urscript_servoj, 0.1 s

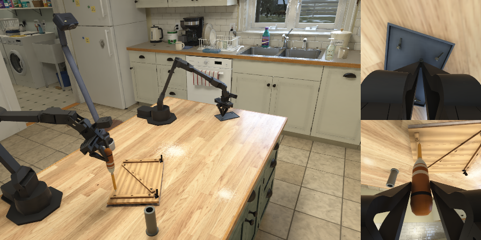R joints 33 -22 117 -1 55 3, 353 -286 229, 44 26 -86, -51 86 0, 31. L joints -30 24 98 0 58 34, 434 685 15, 0 0 -100, -90 43 0, 2. Camera 1051 -849 784, -48 76 -44, 86 51 -5
servoj([0.5696, -0.3842, 2.0351, -0.0185, 0.9565, 0.0441]) # right
rq_move(135) # right
servoj([-0.5221, 0.4216, 1.7071, 0.0033, 1.0157, 0.5985]) # left
rq_move(246) # left

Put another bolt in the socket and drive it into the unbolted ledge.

servoj([0.5647, -0.3842, 2.0504, -0.0179, 0.9403, 0.0383]) # right
rq_move(152) # right
rq_move(251) # left
